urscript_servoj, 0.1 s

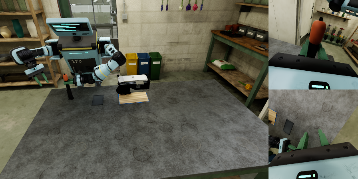R joints 128 33 -78 73 -80 85 4, 642 -162 1049, 20 36 -91, 64 -75 -16, 35. L joints 123 25 -125 115 -80 -34 -20, 435 -94 933, 17 -98 1, -99 -17 0, 29. Torso joints 369. Base. Camera 1643 348 1593, -84 10 -54, 12 99 0
servoj([2.2269, 0.5728, -1.3624, 1.2819, -1.3986, 1.4784, 0.0620]) # right
rq_move(173) # right
servoj([2.1433, 0.4332, -2.1871, 2.0074, -1.3909, -0.6007, -0.3431]) # left
rq_move(188) # left
set_torso([0.369])
set_base([0.000, 0.000, 0.0000])

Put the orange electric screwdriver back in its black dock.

servoj([2.1334, 0.4303, -2.1882, 1.9977, -1.4025, -0.6034, -0.3389]) # left
rq_move(254) # left
